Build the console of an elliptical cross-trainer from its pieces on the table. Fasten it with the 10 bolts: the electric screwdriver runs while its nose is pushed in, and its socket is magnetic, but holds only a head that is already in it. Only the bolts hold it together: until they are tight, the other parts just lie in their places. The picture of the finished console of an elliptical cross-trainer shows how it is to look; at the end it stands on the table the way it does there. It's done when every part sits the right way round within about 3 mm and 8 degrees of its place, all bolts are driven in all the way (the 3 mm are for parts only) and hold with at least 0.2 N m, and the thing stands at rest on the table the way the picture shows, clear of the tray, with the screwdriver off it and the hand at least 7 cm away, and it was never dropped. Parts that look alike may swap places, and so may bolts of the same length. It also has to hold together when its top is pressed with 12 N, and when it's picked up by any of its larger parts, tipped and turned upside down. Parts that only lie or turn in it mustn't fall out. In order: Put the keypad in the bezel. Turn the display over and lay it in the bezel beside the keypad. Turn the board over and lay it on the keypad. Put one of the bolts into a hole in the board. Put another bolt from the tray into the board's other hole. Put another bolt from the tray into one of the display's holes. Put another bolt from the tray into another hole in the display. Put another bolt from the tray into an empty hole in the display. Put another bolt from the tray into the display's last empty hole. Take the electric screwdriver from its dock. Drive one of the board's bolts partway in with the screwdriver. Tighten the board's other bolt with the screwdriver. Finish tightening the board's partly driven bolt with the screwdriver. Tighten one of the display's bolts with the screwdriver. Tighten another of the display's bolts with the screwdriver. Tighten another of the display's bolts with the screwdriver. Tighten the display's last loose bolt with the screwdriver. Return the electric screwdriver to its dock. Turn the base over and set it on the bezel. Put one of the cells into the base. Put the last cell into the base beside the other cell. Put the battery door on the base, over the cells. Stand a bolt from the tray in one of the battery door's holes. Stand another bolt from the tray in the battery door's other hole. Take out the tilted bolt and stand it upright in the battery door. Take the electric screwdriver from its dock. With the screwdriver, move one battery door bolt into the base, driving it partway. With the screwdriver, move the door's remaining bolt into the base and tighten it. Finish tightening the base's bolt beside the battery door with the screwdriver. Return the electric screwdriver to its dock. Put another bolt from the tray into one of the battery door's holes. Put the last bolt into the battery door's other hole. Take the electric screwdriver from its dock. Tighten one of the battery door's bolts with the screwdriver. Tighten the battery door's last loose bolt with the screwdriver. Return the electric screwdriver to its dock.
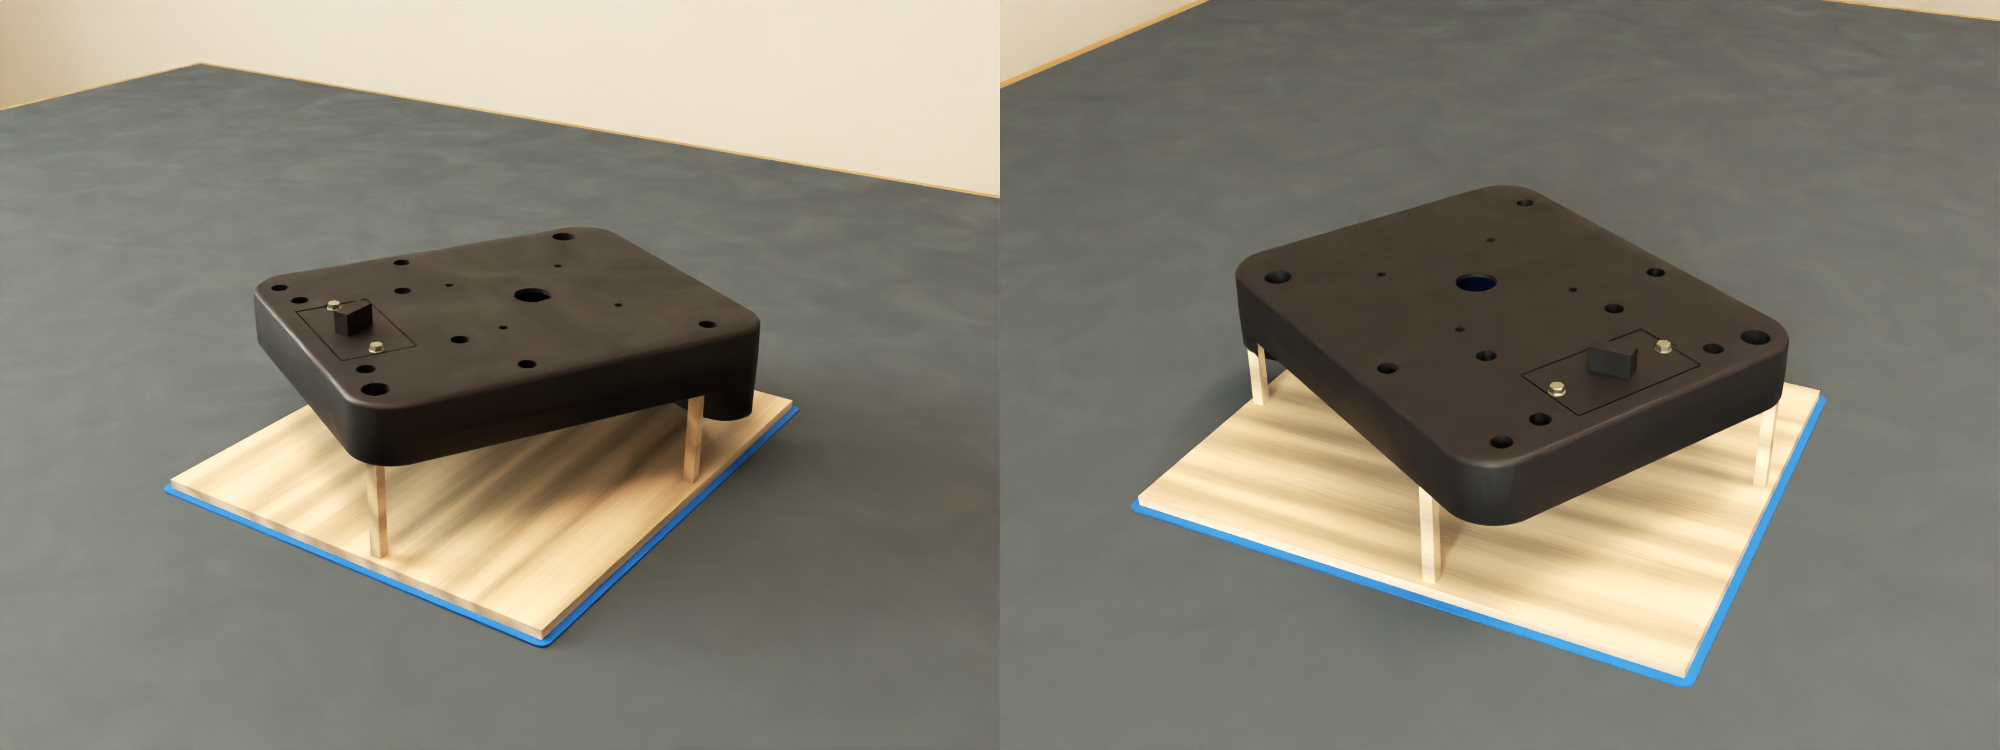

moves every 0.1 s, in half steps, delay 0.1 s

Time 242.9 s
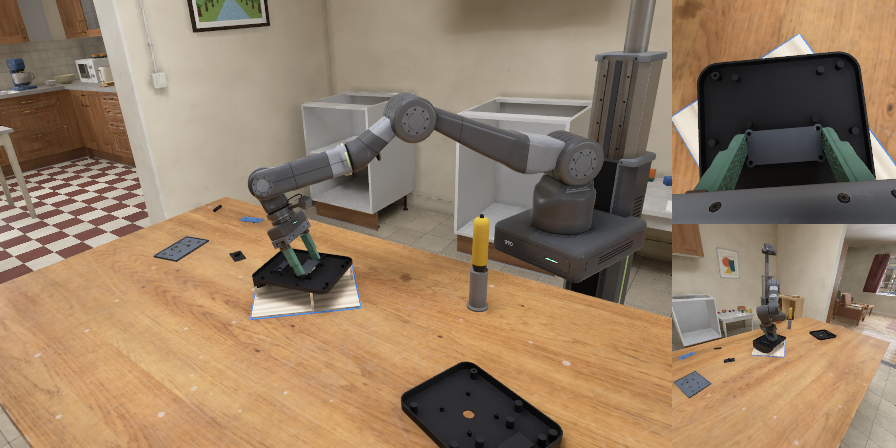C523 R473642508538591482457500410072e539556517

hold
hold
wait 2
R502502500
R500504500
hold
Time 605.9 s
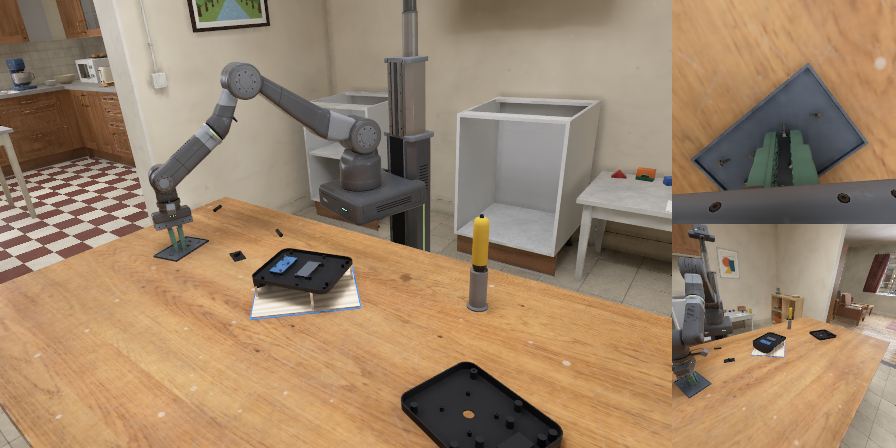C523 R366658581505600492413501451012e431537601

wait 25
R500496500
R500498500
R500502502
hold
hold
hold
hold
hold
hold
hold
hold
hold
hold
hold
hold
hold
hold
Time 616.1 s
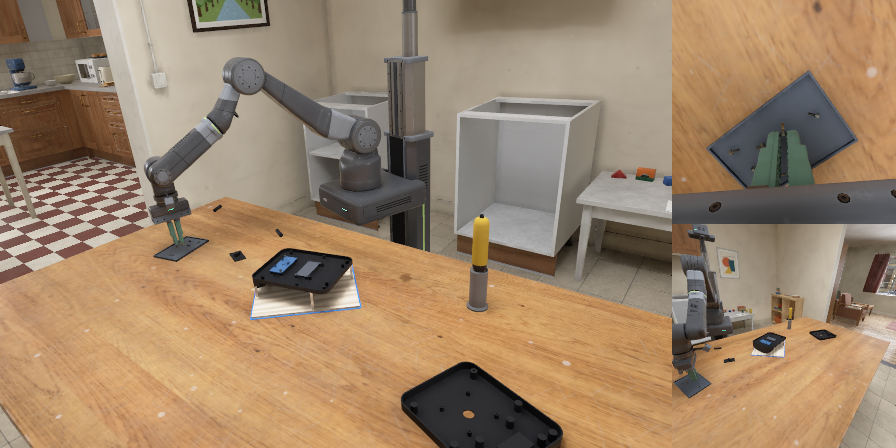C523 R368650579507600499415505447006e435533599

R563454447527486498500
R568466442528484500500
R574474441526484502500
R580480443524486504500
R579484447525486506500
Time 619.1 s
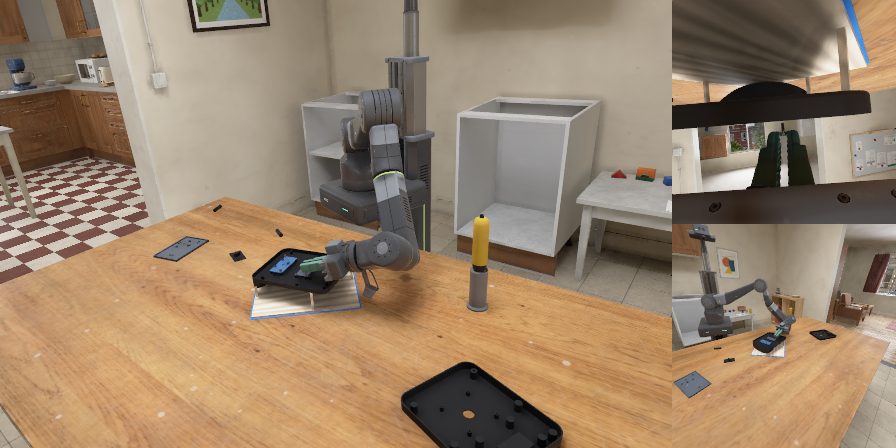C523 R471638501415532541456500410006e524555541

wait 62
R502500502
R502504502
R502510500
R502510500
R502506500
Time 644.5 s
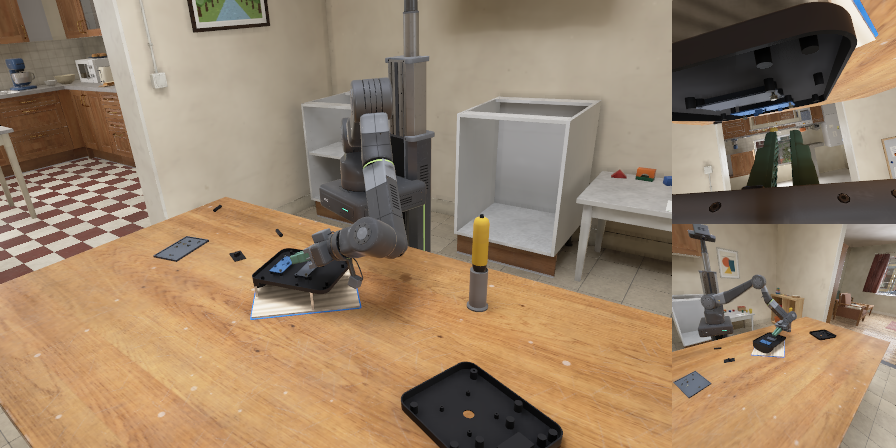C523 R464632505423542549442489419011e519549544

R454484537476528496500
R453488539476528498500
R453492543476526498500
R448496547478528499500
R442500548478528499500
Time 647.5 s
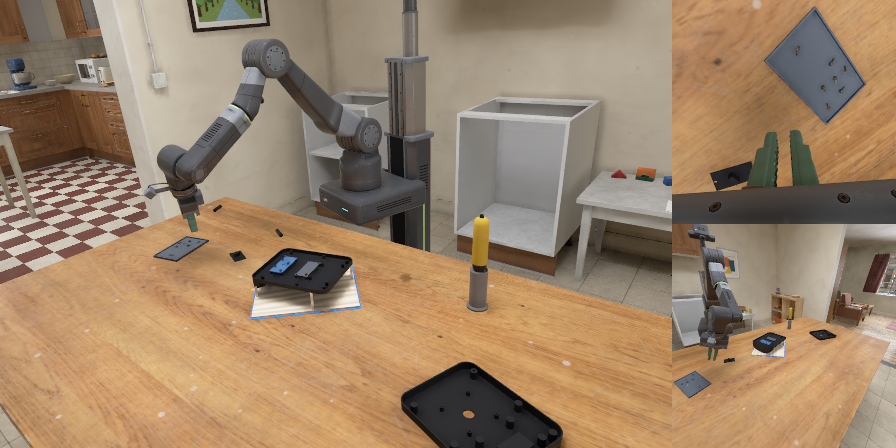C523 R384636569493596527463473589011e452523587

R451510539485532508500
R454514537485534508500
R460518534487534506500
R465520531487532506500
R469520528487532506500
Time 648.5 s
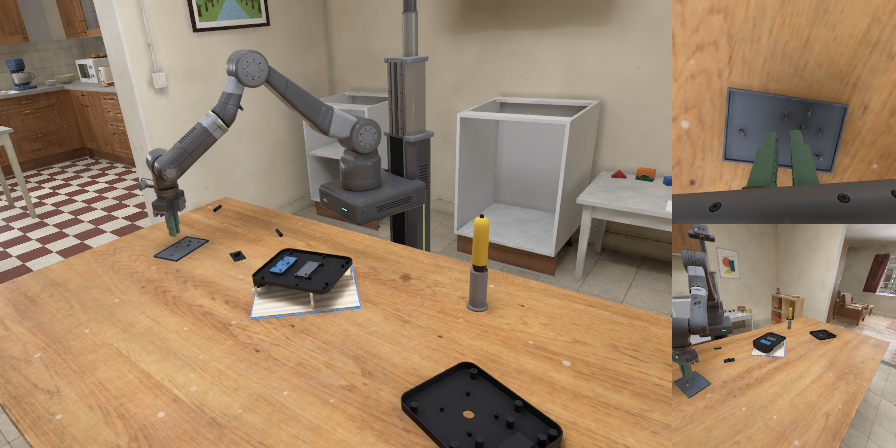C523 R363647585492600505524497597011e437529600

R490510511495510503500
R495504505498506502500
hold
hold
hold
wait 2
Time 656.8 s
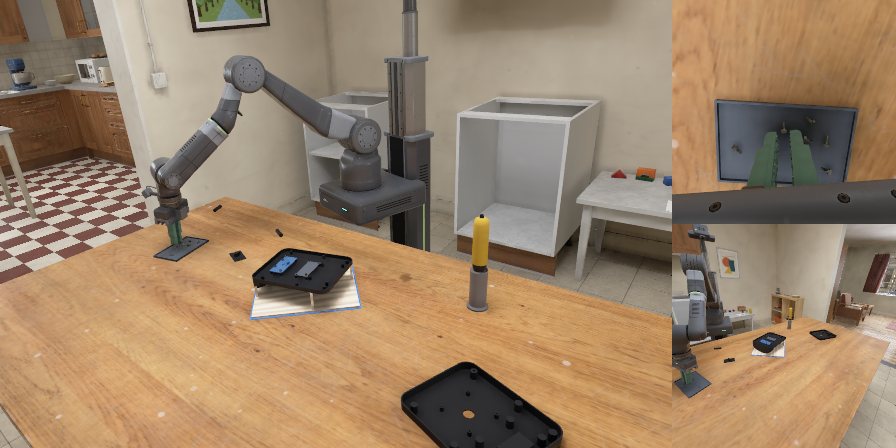C523 R363655586492600502531501595011e434533600

R504518501
R500512502
hold
hold
hold
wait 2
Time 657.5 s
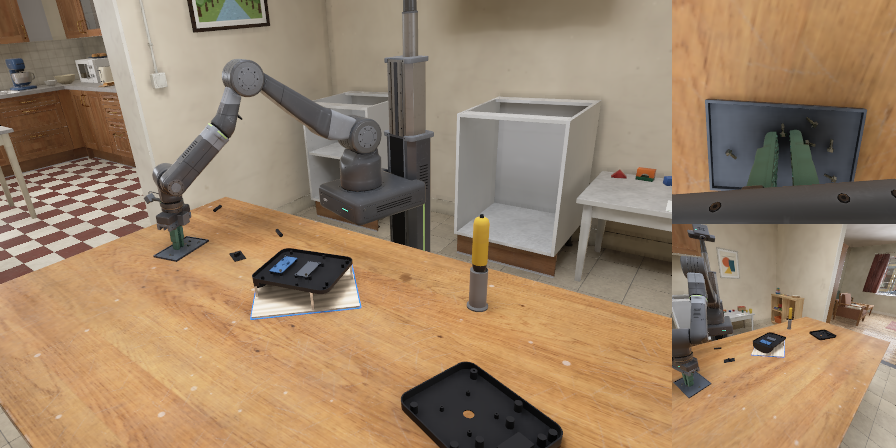C523 R364658586492600502531501595011e433535599

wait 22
R502500500500500500497
hold
hold
R502500500500500502497
hold
R502500500500500500500
hold
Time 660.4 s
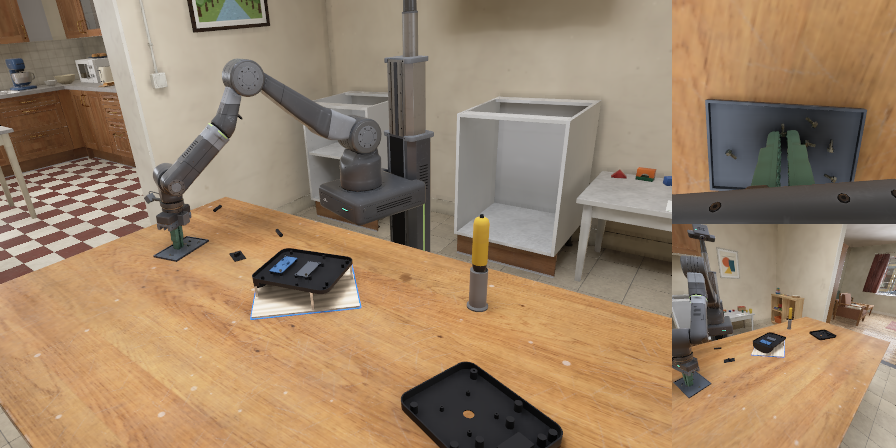C523 R364658586491600502531501595006e433535599

hold
hold
hold
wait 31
R502496500
R502486500
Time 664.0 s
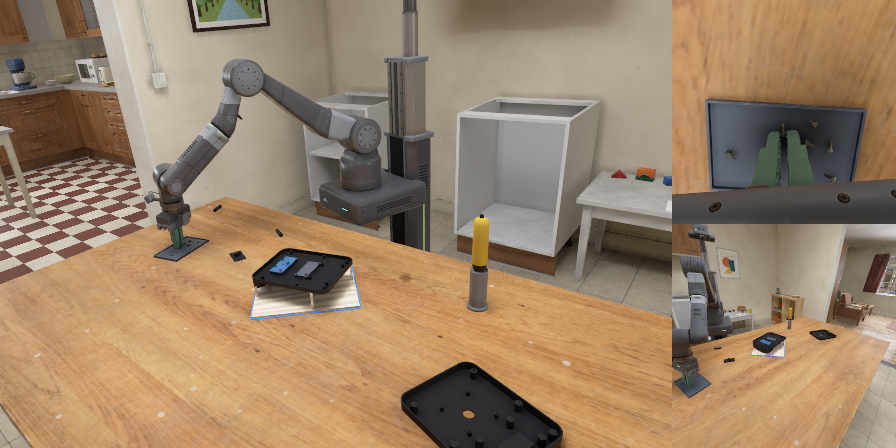C523 R364658586491600502531501595006e433535599

R500478500
R500474500498500498500
R509472493493502491500
R526464486487506482500
R542456476483508477500
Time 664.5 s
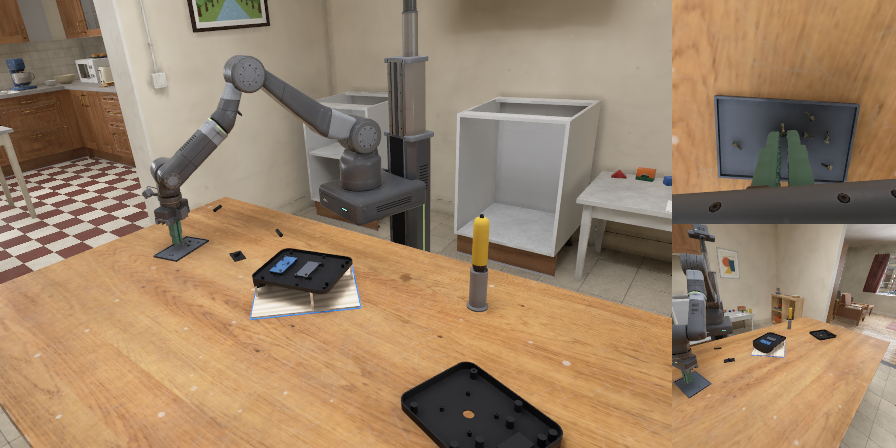C523 R365653585495600500532502595006e434532601

R555450468482508475500
R567454462480510475500
R573462459478512472500
R577470457478512470500
R582476452478512472500
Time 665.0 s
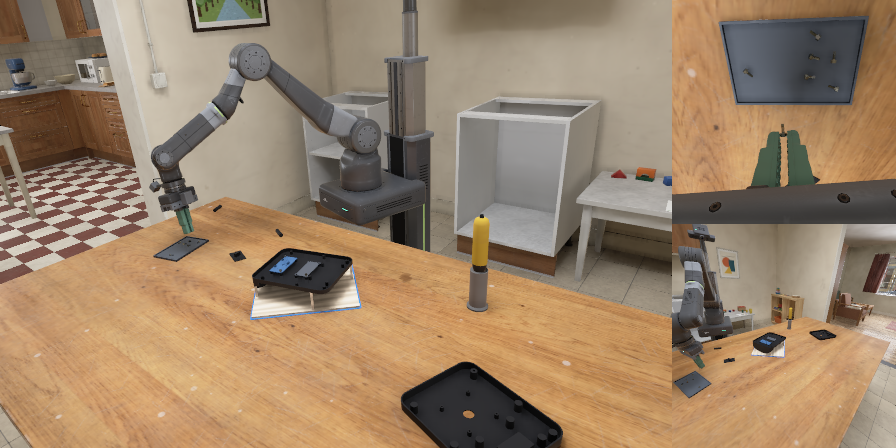C523 R380641576517597481541510590006e439525604

R587480447478512472500
R587484445478514472500
R587486445478516472500
R587488447478516474500
R587488449478516474500
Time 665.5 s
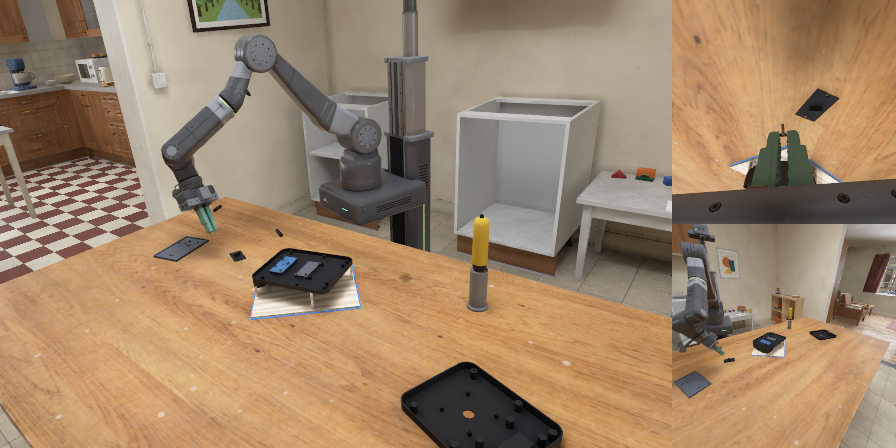C523 R403636561536584459556516581006e444520604

R587488447480518475500
R588488443480520475500
R588488443480522475500
R587488445481522477500
R587490449481524479500
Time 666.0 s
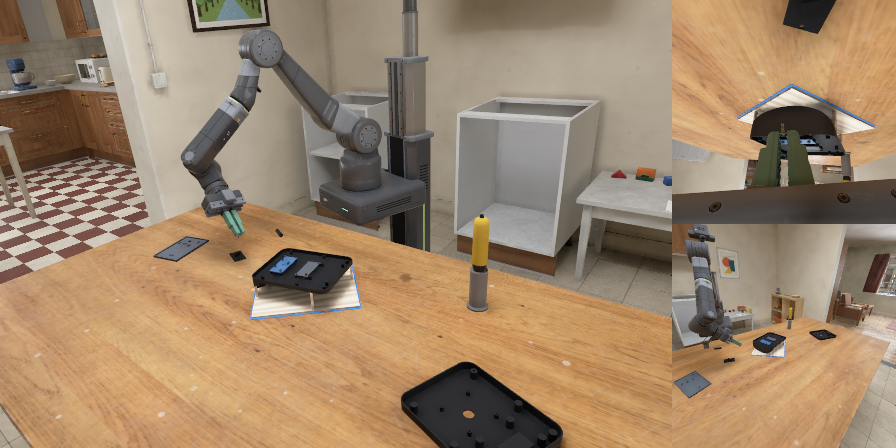C523 R427633546544564437573515567006e448517601

R587488449483524479500
R585486448485524481500
R587488445486524484500
R590494443488524486500
R587502445488526486500
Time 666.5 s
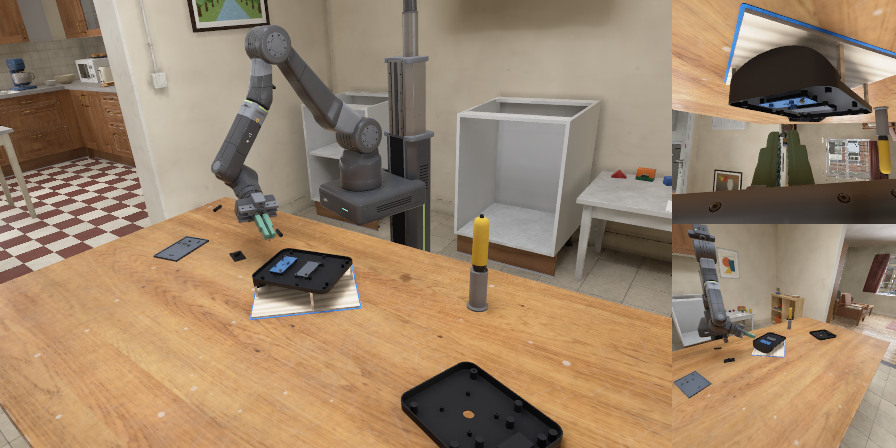C523 R450630531538545419588509546006e455515596

R578510451488528484500
R565520459490528486500
R551526469491522491500
R537526481495514495500
R521522493498506498500
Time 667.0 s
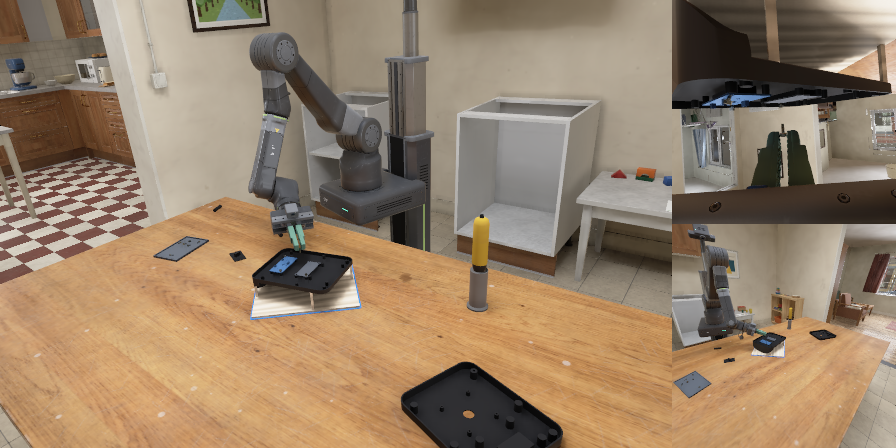C523 R469634518521534408597502523006e459521583

R510514502
R504506503
hold
hold
hold
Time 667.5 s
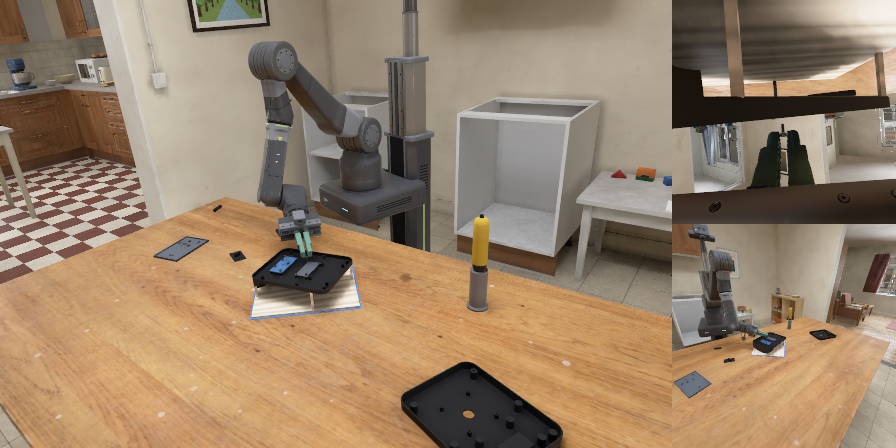C523 R472637516519533408598501520006e458525579

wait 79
R501502504
R505508507
R507512509
R505512507
R503508505
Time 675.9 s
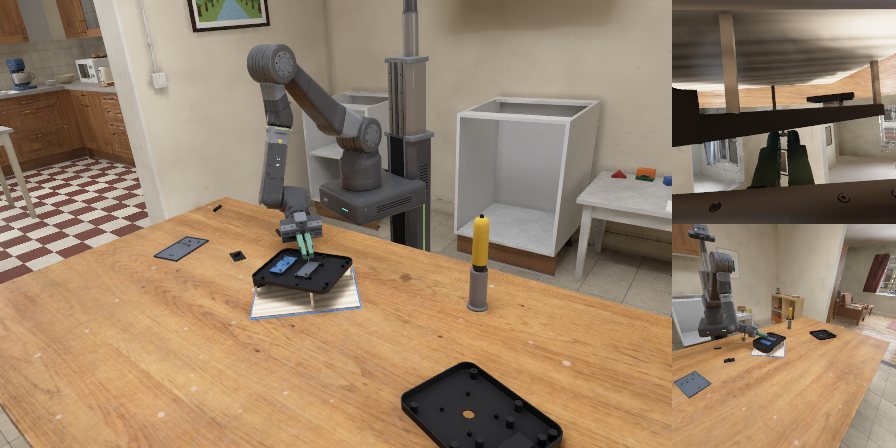C523 R473640518519533408598501520006e457526579

R502502502
hold
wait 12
R500502500
R500506500
R502506502
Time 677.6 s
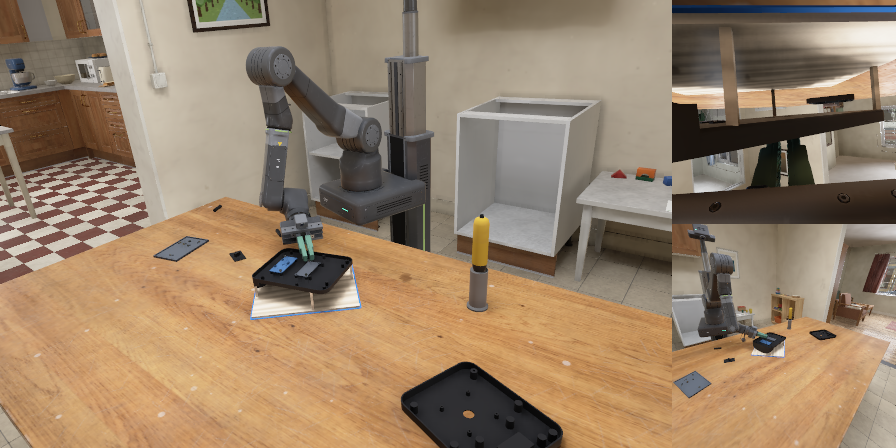C523 R473641517519533408598501520006e456528578

R500504502500502500500
hold
hold
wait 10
R502502502
R502500502
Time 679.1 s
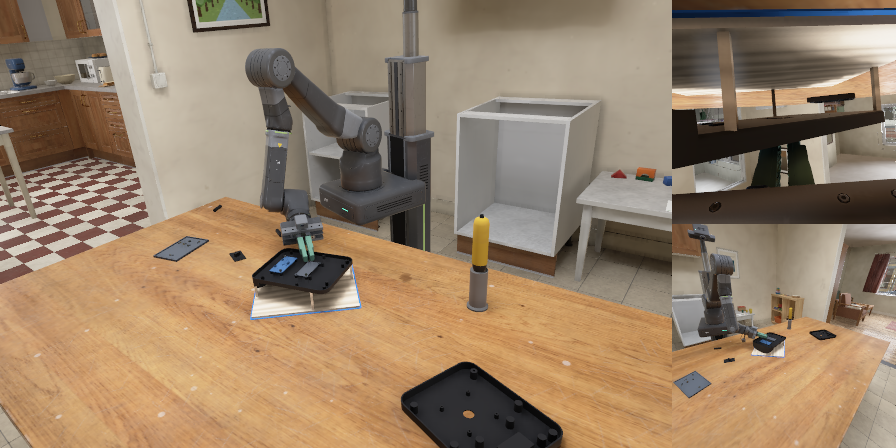C523 R473641518519532407598501520006e456529577

R501498504502500500511
hold
hold
hold
hold
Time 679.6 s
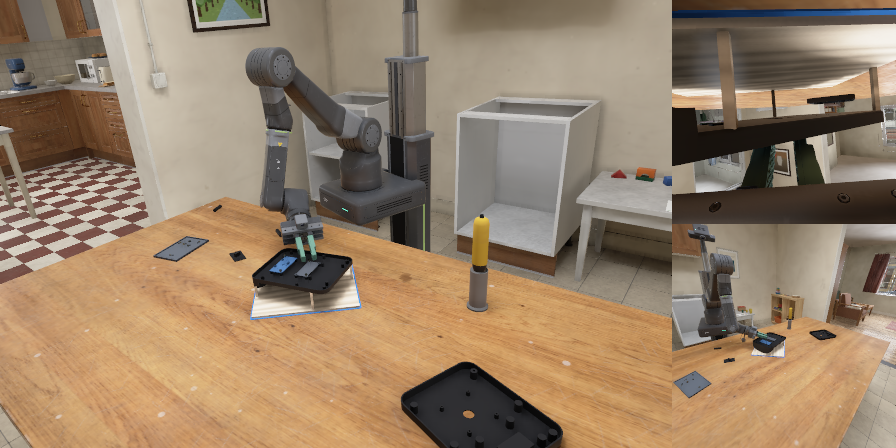C523 R473641518519533407598500520017e456528578

hold
hold
R500498500
hold
R502498502
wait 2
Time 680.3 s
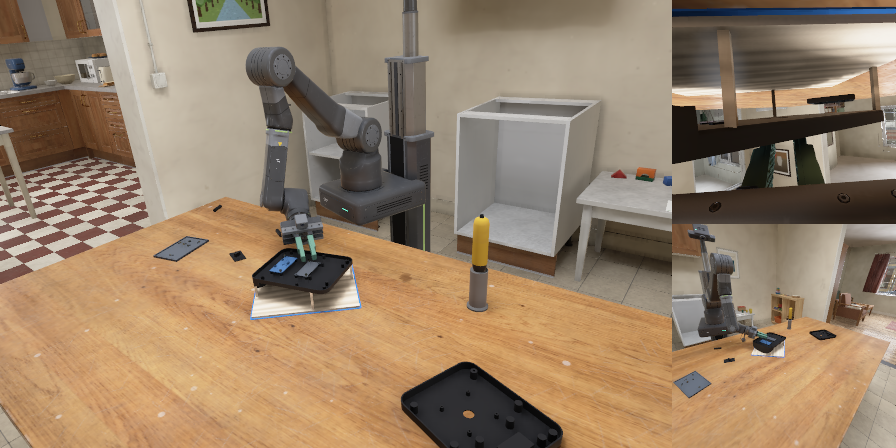C523 R473641518519533407598500520017e456528578

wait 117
R500496502
R500488502
R500480502500500500494
R500476502500498498500
R493474507503494492500
R470468522506490487500
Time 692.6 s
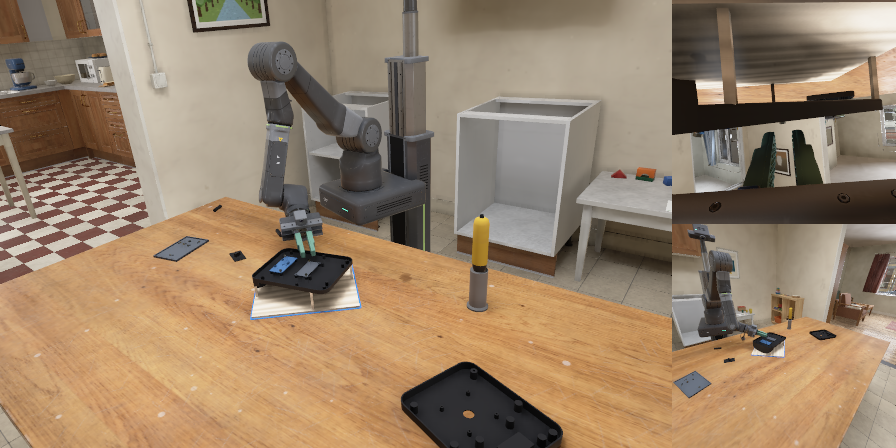C523 R473637518519533408598500520011e458524580

R450466537511486481500
R438470547515484480500
R434476550521484481500
R427486554525486482500
R420494557527488484500
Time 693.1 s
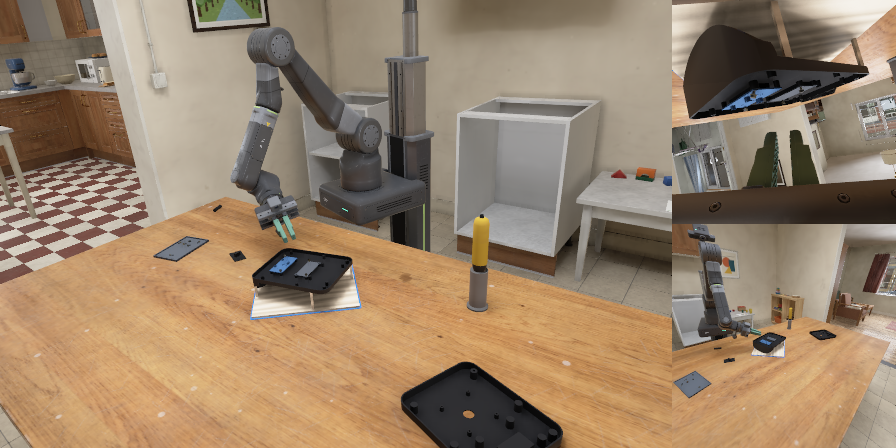C523 R459630528537539416593480531011e456516593

R420504561528490486500
R420508561530494488500
R418512558532496491500
R419514556535496493500
R419512554537498498500
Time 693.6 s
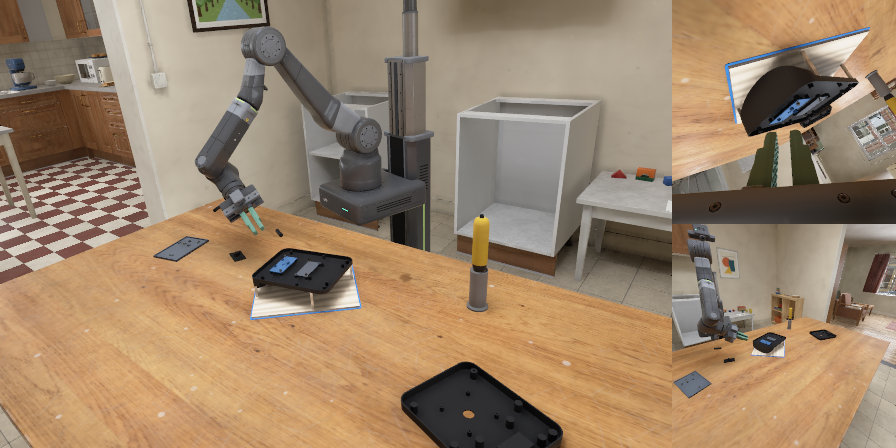C523 R436630544549554432586460530011e449516601

R419508550536502500500
R423508551536504502500
R429510552536506503500
R434510549536508505500
R436508547535510507500
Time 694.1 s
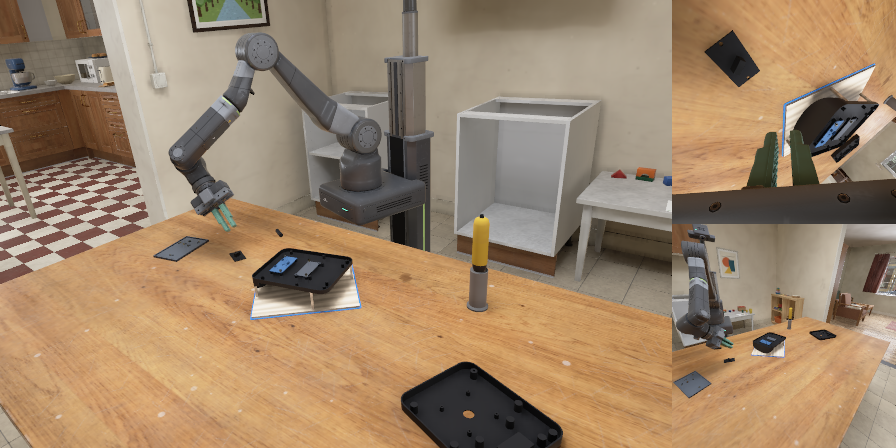C523 R414633558549574453586451513011e444519604

R438506547535512509500
R440508547533514511500
R438512545530514513500
R436516545530516515500
R436516545530516517500
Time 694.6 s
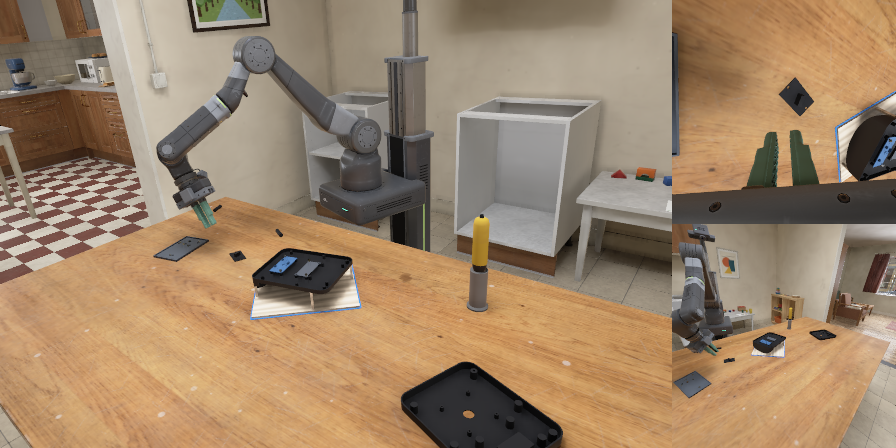C523 R396636571537589474590459488011e442521605

R441516543528518516500
R448522538528518518500
R452528533525518520500
R462530526523520520500
R468532523521518519500
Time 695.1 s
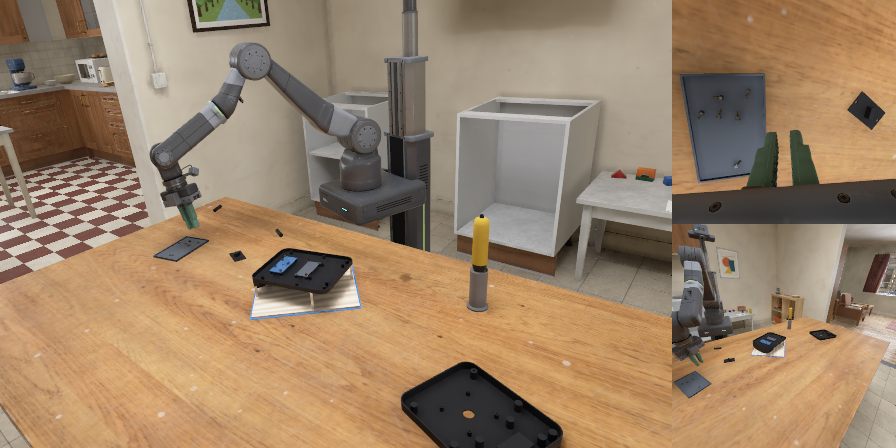C523 R380641582519598494591480463011e438525604

R475532520518516517500
R479526515514512514500
R488518510508508511500
R495510507505504507500
R497504504
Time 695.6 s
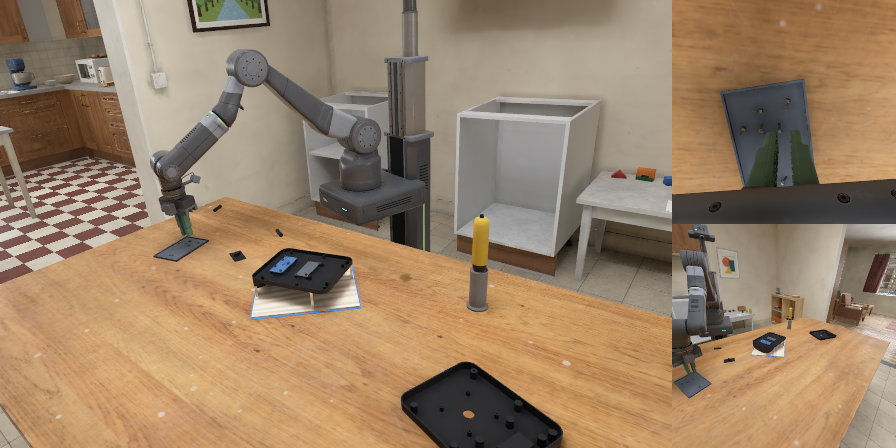C523 R373649587505600507586499449011e437529601

hold
hold
hold
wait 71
R498508498
R493524491
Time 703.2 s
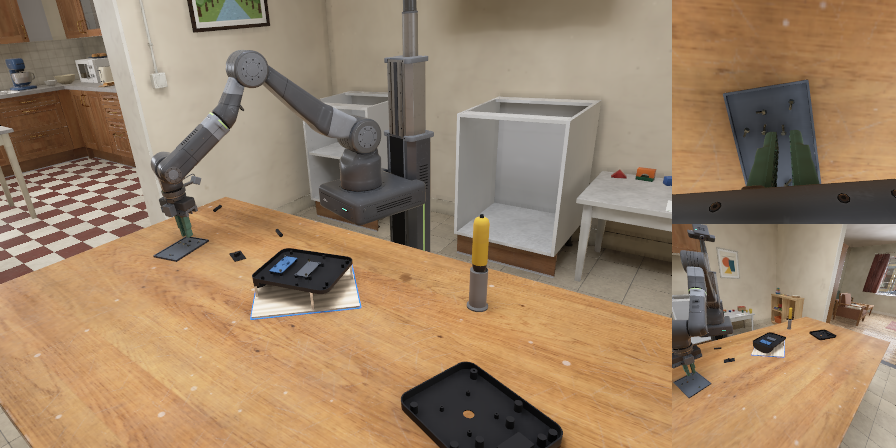C523 R372650588504600508586500449011e436530601

R492532489500498500500
R495530491
R498522498
R500516502
R500510502
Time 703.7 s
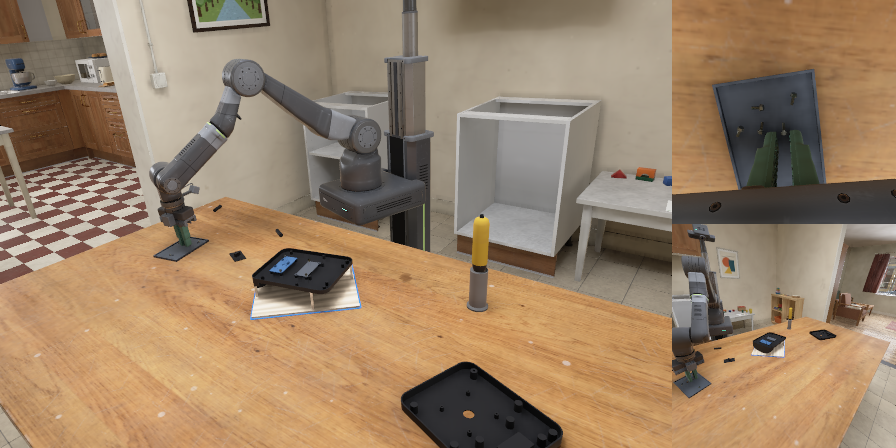C523 R370657586504600508586500450011e433535599

hold
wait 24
R502498500
R502496498
R503496496
hold
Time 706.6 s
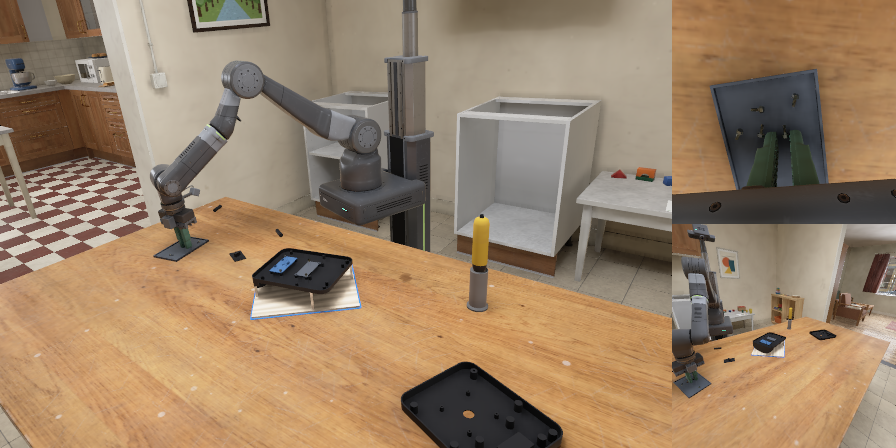C523 R370658586504600508586500450011e433536598

R502500500
hold
hold
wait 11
R500496498
R500494498
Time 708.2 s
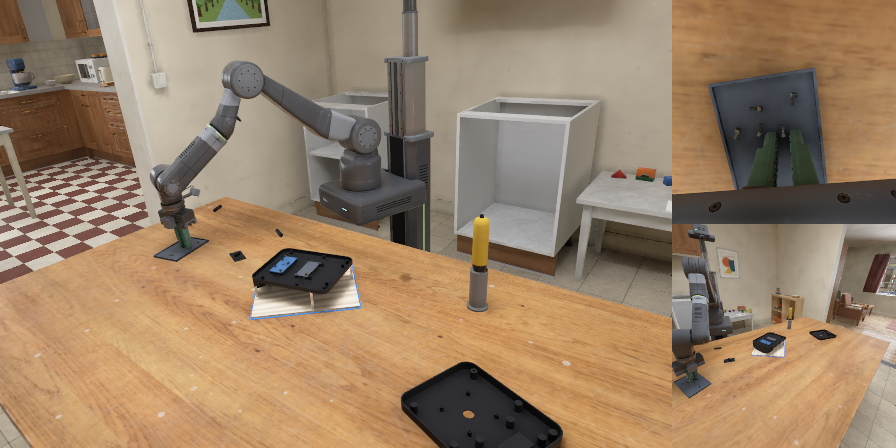C523 R370658585504600508586500450011e433536598

hold
R502502500
hold
hold
hold
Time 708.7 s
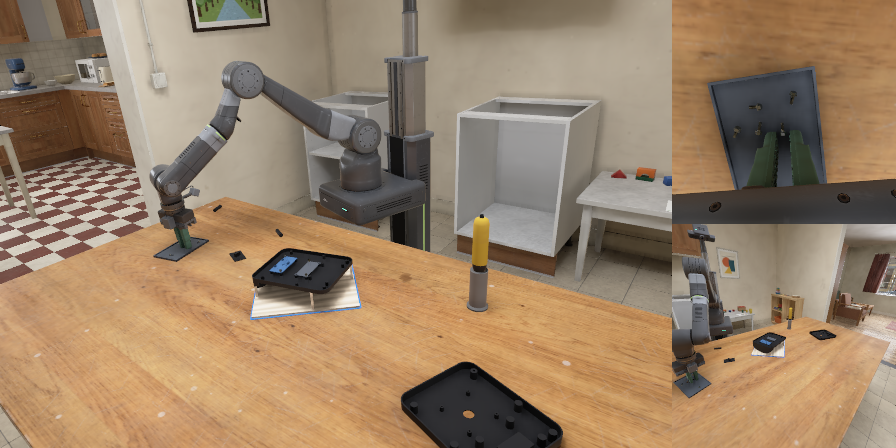C523 R370658585504600508586500450011e433536598

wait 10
R502498500500500500497
hold
hold
hold
R502498500500500500497
hold
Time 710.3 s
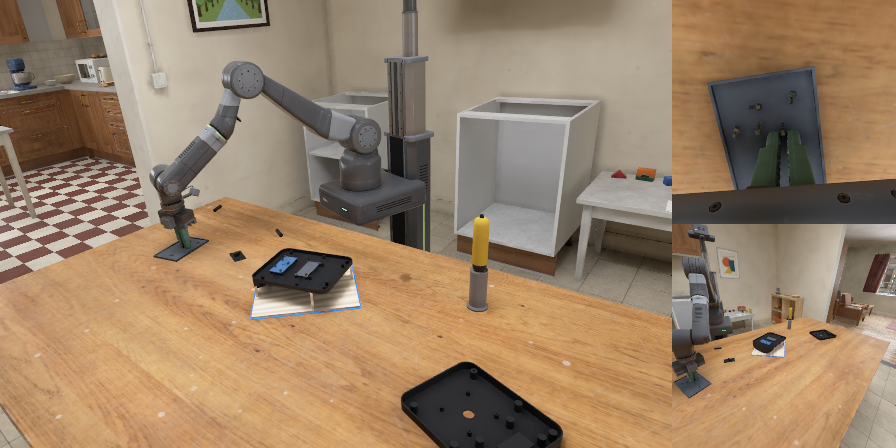C523 R370658585504600508586500450006e433536598

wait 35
R500492500
R500484500
R500478500498498500500
R502474500496496497500
R507472497491492493500
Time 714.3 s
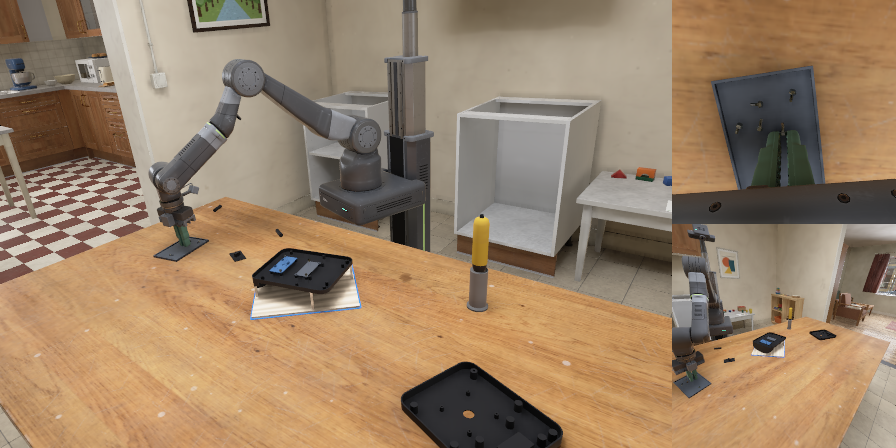C523 R370656585505600507587500450006e434535599

R516472490482488485500
R530466476476484482500
R544456464474482482500
R550458461472482482500
R548468463470482481500
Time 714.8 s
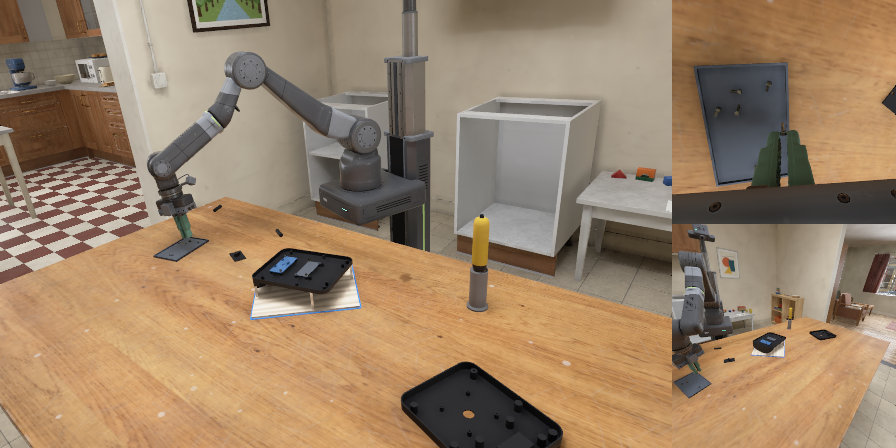C523 R376646580517598492591481463006e436530602

R549476461470484483500
R552478453468486485500
R559478448466486487500
R563478445466486487500
R568482442465488489500
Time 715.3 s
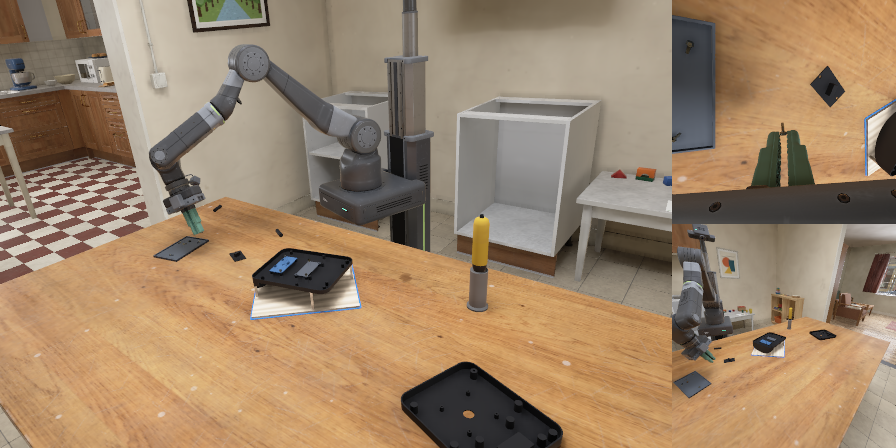C523 R390639567534588468591460486006e438526604

R568488442463492492500
R570490442462494494500
R572488440462494496500
R574488439462496498500
R576490439462500500500
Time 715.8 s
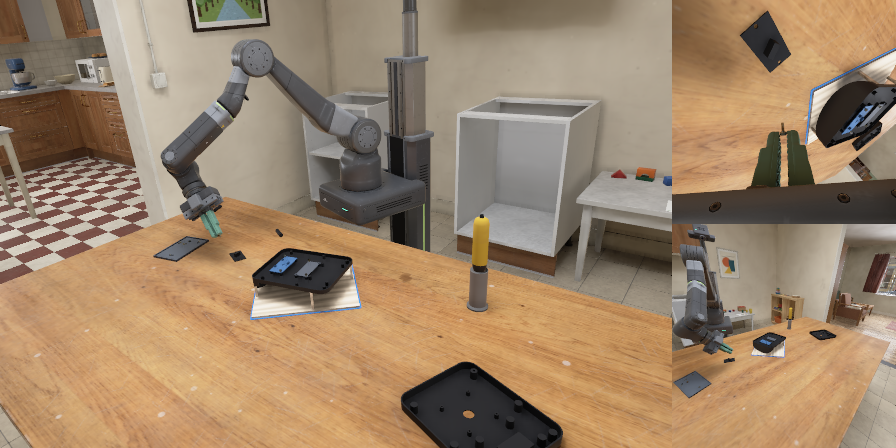C523 R408636551543571444588454509006e441523603

R576492437463504504500
R577492435463506506500
R579488435464510509500
R583484436468512511500
R585484434474514514500
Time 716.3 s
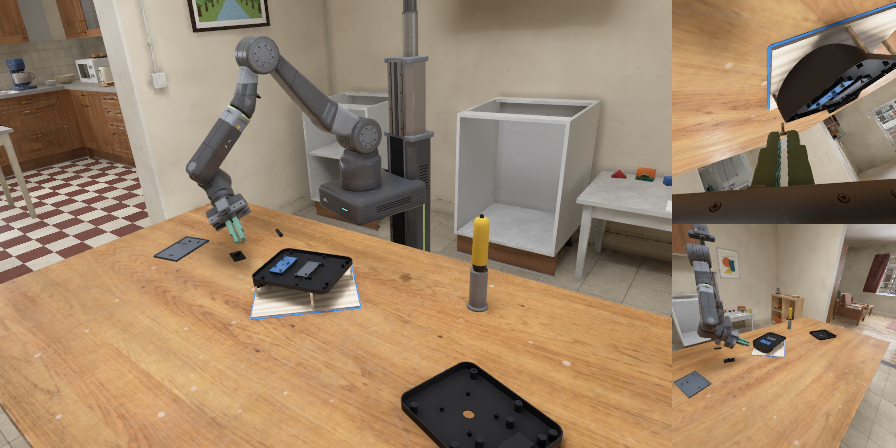C523 R429633533537549421591464520006e446521599

R583490432477516517500
R582490430479518517500
R579488431483518518500
R573496436487520520500
R565508443490522523500
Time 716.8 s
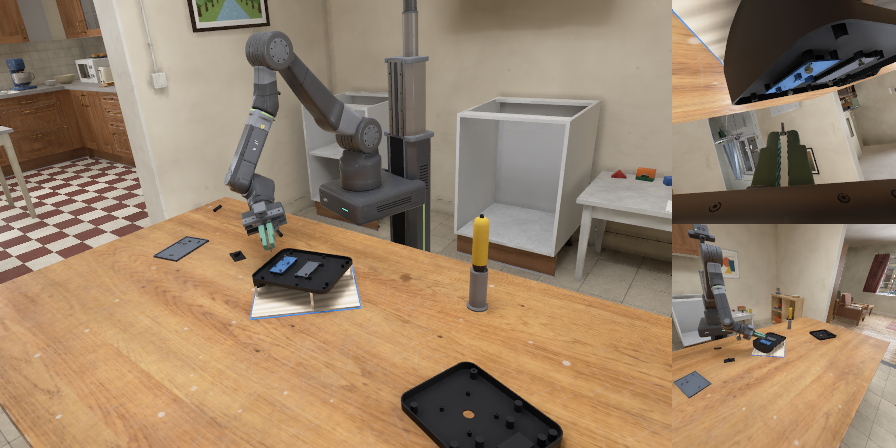C523 R451629514517535408598483511006e456518589

R554522454495522521500
R546530465498518516500
R532532479500510510500
R517526495
R506514501
